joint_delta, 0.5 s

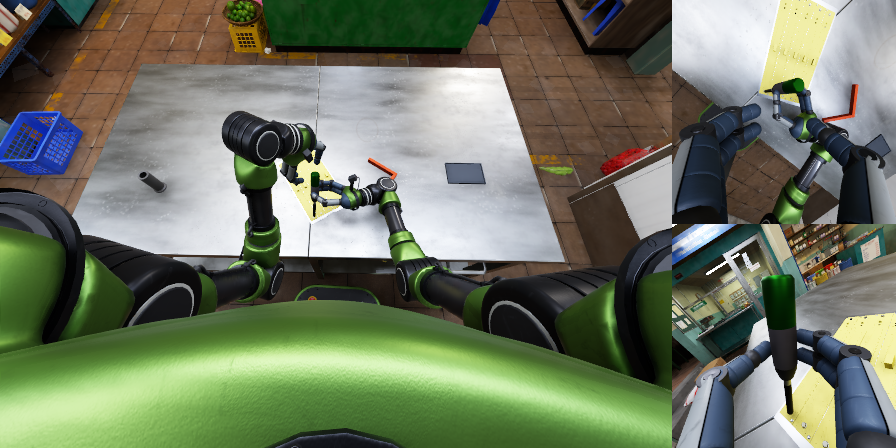R joints -11 10 65 100 -110 8, 472 90 878, 16 99 -2, 90 -15 -40, 23, tips 0 -20 145, 12 20 146, -12 20 146. L joints -12 8 144 21 -105 160, 447 101 1047, 17 -4 -98, 70 -70 15, 49, tips 0 34 145, 12 -33 146, -12 -33 146. Torso joints 597. Base. Camera 89 3 1576, 36 2 -93, 6 -100 0

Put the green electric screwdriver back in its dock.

R502502507502500507485t500520493i500481493m500484494 L500501499500500500500t500500500i500500500m500500500 B500500500
